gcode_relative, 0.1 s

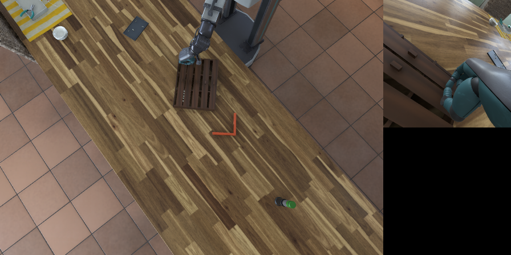R 546 222 52, -11 14 -98, 72 -67 -18, 0, tips 18 43 103, 20 54 103, 7 33 76, -8 30 69, -17 31 62. Base. Camera 926 781 1434, -11 -17 -98, -79 61 -2

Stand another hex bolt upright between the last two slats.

G91 G1 X2.0 Y1.3 Z-1.0
M100 (thumb) -0.4 1.1 -1.0
M100 (index) -0.2 -0.9 -1.0
